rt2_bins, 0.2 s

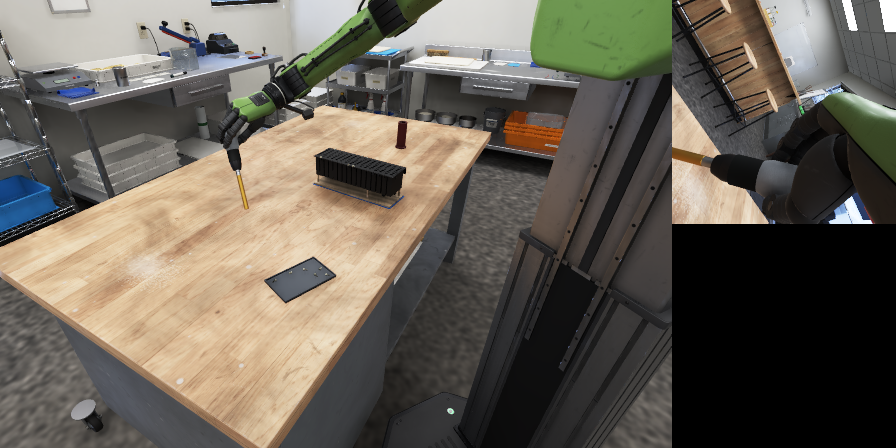R 390 -619 290, 61 -21 -76, 69 61 39, 28, tips 15 24 124, 23 67 125, 6 66 125, -10 43 55. Base. Camera 520 270 606, -35 -77 -54, -91 42 0

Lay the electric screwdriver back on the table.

0 128 128 128 128 128 128 222 128 128 128 128 128 128 128 128 128 128 128 128 128 128 128
